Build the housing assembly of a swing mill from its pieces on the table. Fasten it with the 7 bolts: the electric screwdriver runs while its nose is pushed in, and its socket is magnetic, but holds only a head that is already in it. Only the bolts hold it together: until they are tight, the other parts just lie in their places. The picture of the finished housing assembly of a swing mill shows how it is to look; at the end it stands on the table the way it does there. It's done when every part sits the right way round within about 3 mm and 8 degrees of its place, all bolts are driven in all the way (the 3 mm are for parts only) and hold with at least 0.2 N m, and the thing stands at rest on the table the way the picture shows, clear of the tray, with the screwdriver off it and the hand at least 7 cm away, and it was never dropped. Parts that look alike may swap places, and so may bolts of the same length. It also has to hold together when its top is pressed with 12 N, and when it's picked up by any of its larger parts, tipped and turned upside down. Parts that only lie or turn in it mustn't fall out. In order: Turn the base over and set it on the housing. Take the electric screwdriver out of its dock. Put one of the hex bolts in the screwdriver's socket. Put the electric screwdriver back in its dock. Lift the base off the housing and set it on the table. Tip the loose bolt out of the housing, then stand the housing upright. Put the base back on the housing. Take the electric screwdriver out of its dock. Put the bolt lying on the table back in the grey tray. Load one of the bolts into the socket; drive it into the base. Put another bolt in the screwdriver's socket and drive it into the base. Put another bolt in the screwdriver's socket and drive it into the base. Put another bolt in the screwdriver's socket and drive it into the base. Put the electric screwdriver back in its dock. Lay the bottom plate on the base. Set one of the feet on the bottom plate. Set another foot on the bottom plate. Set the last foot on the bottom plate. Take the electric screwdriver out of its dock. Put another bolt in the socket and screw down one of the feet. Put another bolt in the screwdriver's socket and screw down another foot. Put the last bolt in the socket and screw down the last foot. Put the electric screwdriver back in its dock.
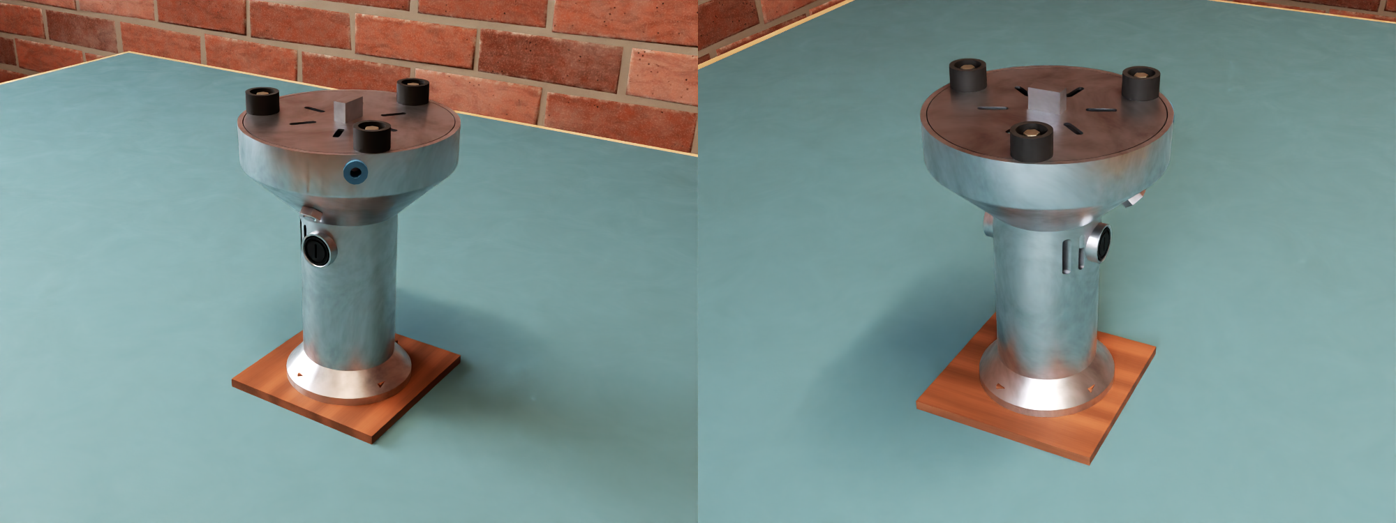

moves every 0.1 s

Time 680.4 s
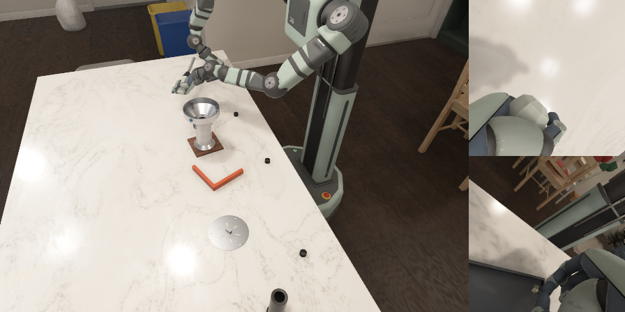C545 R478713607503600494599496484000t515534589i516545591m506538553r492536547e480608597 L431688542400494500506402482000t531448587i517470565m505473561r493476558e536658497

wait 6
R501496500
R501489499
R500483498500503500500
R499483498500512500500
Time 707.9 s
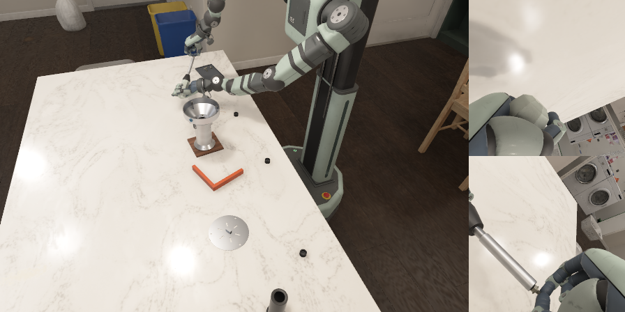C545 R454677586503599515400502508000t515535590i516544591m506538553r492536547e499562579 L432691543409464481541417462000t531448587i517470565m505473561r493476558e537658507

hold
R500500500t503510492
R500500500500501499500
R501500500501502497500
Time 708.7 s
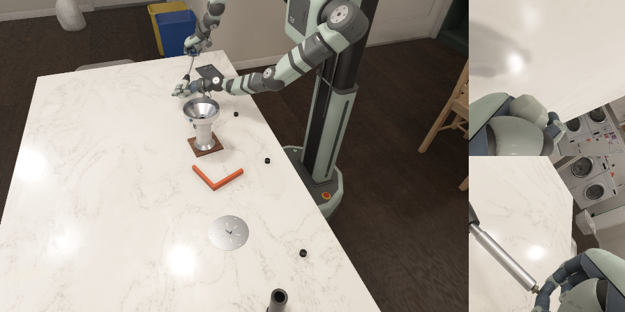C545 R453677587504598520401501513000t515535589i516544590m506538553r492536547e499564574 L432691542409464481541417462000t531448587i517470565m505473561r493476558e537658508

R503498497508500511500e502516476
R502498497505504501500e496506500
R501499498502508491500
R501499499499509486500
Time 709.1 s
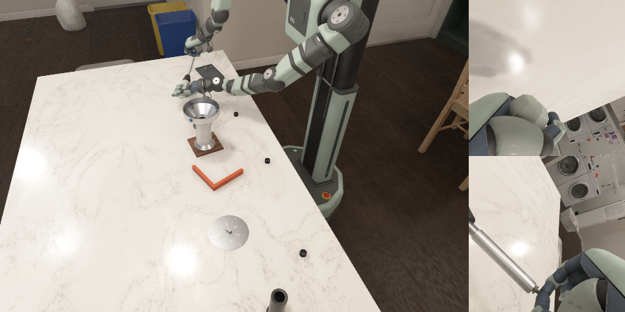C545 R453676586498595530402493517000t515535590i516544590m506538553r492536547e499567570 L432691542409464481541417461000t531448587i517470565m505473561r493476558e537658507

R502499499497508485500
R502499499498502495500
R501499499501496507500 L501498500501500499500
R502499498502496508500
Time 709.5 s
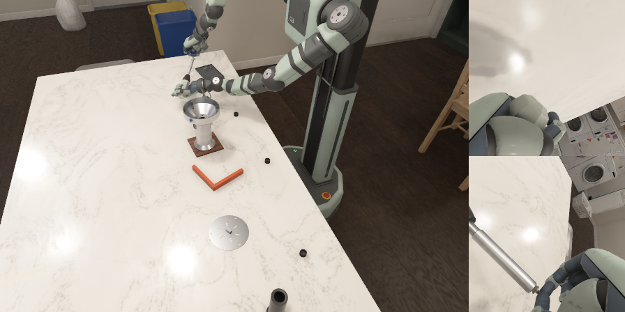C545 R454677586511596527403505523000t515535590i516544590m506538553r492536547e499565573 L432691542409464481541417461000t531448587i517470565m505473561r493476558e537658507

hold
R501499499
hold
hold
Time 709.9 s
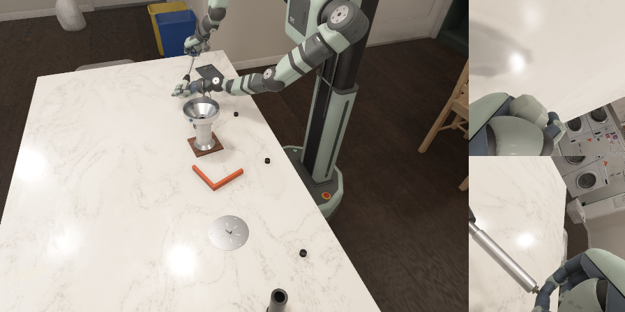C545 R453676586506596529402499521000t515535590i516544590m506538553r492536547e499566572 L432691542409464481541417461000t531448587i517470565m505473561r493476558e537658507

hold
hold
hold
hold
hold
hold
L502498500
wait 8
R502500499501498504500
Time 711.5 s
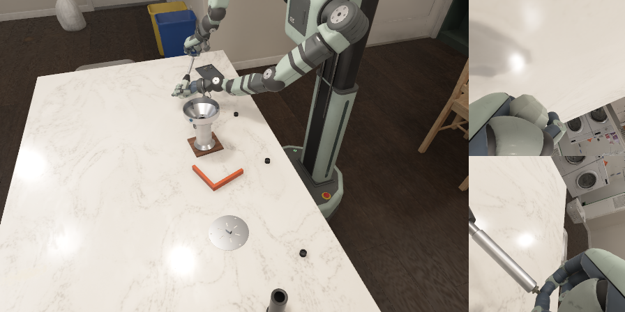C545 R453676586506596529402500521000t515535590i516544590m506538553r492536547e499566572 L432691542409464481541417461000t531448587i517470565m505473561r493476558e537658507

R502500498503495509500
R502500498503494512500e499513487
R502500498503494511500e495514493
R501500498501498503500
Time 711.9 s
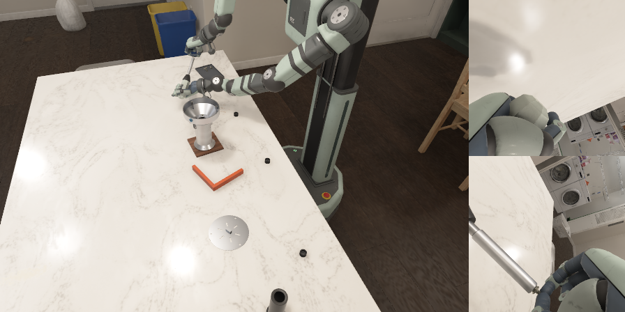C545 R453676586489594533402484513000t515535590i516544590m506538553r492536547e499570567 L432691542409464481541417461000t531448587i517470565m505473561r493476558e537658507

R500499499498504493500
R500499500496507487500
R500500500496508485500
R500500500496508484500
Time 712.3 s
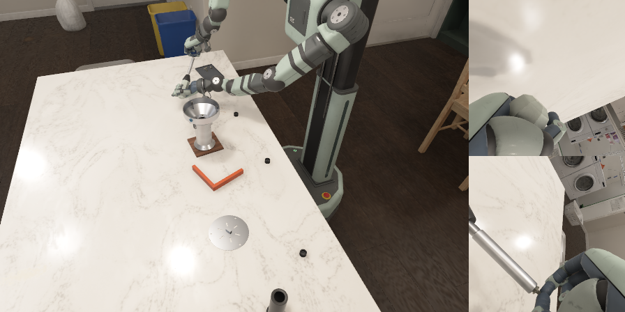C545 R453677586504595530402497520000t515535590i516544590m506538553r492536547e497566575 L432691542409464481541417461000t531448587i517470565m505473561r493476558e537658507

R501499499496508485500
R501498498498503495500
R501499498501497506500
R502499498502496507500
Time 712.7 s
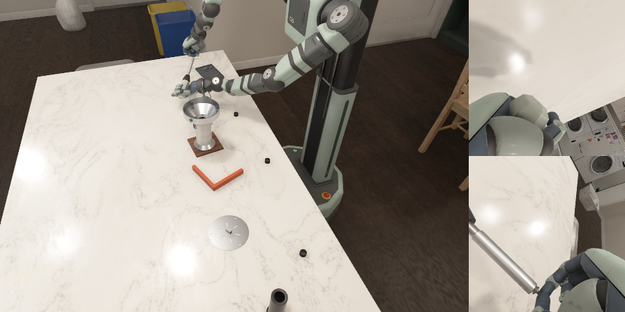C545 R453677586515595526404509526000t515535590i516544590m506538553r492536547e497565578 L432691542409464481541417461000t531448587i517470565m505473561r493476558e537658507

hold
Ri502493496
hold
hold
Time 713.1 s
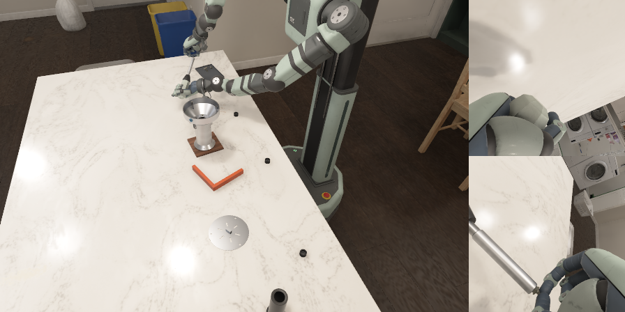C545 R454677586513595527403506524000t515535590i517544591m506538553r492536547e497565577 L432691542409464481541417461000t531448587i517470565m505473561r493476558e537658507

Ri500492495
hold
Rt504511492
hold
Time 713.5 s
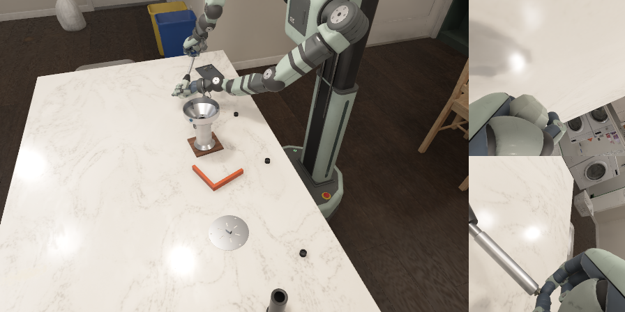C545 R454677585513595527403506524000t514535590i516545591m506538553r492536547e497565577 L432691542409464481541417461000t531448587i517470565m505473561r493476558e537658507

Ri502492496
hold
hold
hold
Rt502511492
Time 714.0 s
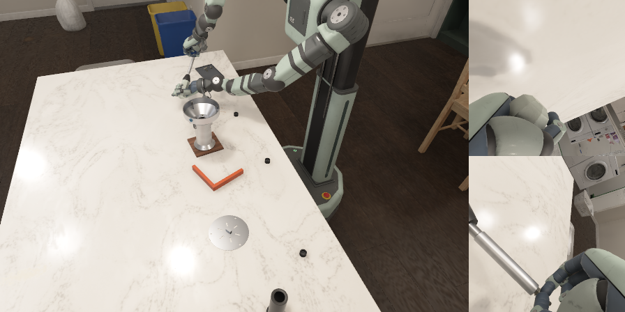C545 R454677585513595527403506524000t516535590i516545591m506538553r492536547e497565577 L432691542409464481541417461000t531448587i517470565m505473561r493476558e537658507

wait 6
Rt501509494i501494497
Rt500504498i500497499
Rt500499500i500501500
hold
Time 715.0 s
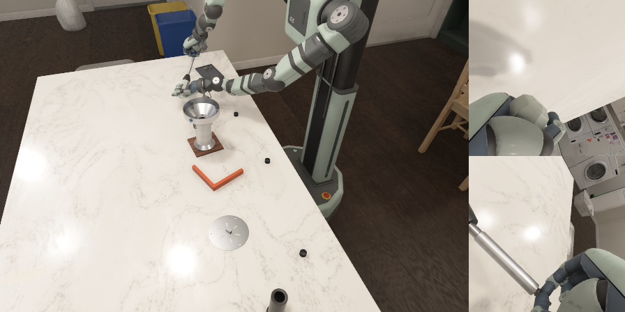C545 R454677586513595527403506524000t516534590i516545591m506538553r492536547e497565577 L432691542409464481541417461000t531448587i517470565m505473561r493476558e537658507

Rt500499500i500501500
Rt500498500i500501500
Rt500496500i500503500m500500501r500499501
Rt499493500i499506500m500499505r500499504
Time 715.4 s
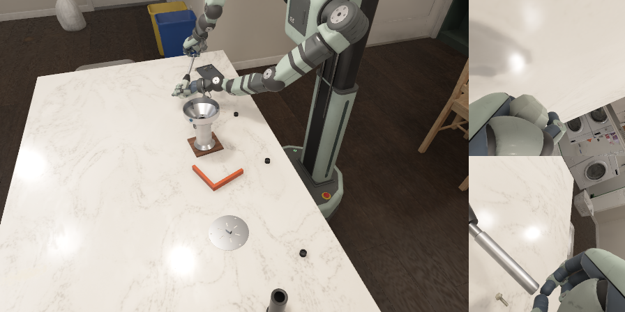C545 R454677585513595527403506524000t516531590i516547591m506538553r492535547e497565577 L432691542409464481541417461000t531448587i517470565m505473561r493476558e537658507

Ri499506501m500500505
Rm500500505r500499505 Lt496489494
Rm500500505r500499505
Rt500499501i500501500
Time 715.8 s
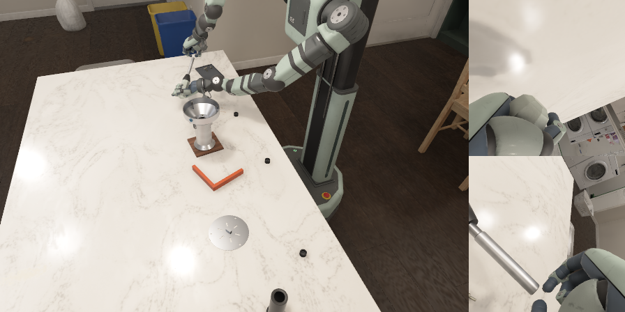C545 R454677586513595527403506524005t515527590i515552592m506537559r492534553e497565577 L432691542409464481540417461000t531448587i517470565m505473561r493476558e537658507

Lt497489493
Rm500500502r500500501
hold
hold
hold
hold
hold
hold
Lt498489493
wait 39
Lm500490486
hold
hold
hold
hold
hold
hold
hold
hold
hold
hold
Lm501490485
hold
hold
hold
Lm500490485
hold
hold
hold
hold
hold
hold
hold
hold
hold
hold
hold
hold
hold
hold
hold
hold
hold
hold
hold
hold
hold
Lm500491484
hold
hold
hold
hold
hold
R502501502499499501500 L500496496i500494478
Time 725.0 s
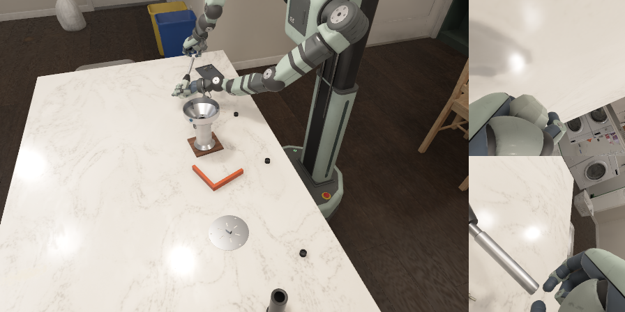C545 R454677586513595527403506524006t515526591i515553592m506537563r492534555e497565577 L432691542409464481540417461000t531448587i517470565m504473561r493476558e537658507

R502504505498497502500 L499494491i500494477
R502514508496493502500 L497492485500500499500i500494478
R501527509493489503500 L495490480499501498500i500494477
R500535508490486504500t500502499i500498499 L491487478496503494500i500494478
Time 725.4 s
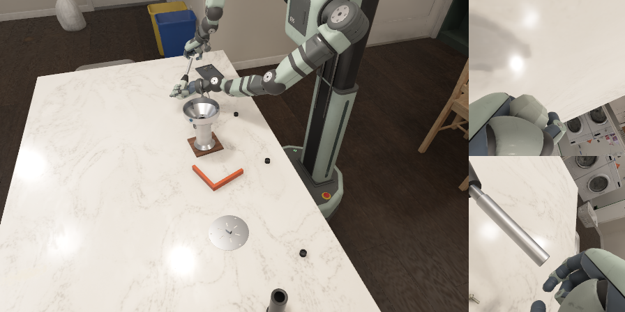C545 R454682588509597523401505516006t515526591i515553592m506537563r492534555e493569582 L431689538408465481540417461000t531448587i517470565m504473561r493476558e536658500

R502538506489484505500t500505498i500496498m500500498r500500499 L487483477492505488500i500494477
R503538505490485505500t500507497i501494497m500500497r500500497 L486480478490506486500i500494478
R503537505491488504500t501509496i502492497 L488481479490507487500i500494477
R502532504494492503500t500498501i500502502m499500501r500500501 L491485483492506489500i500494478
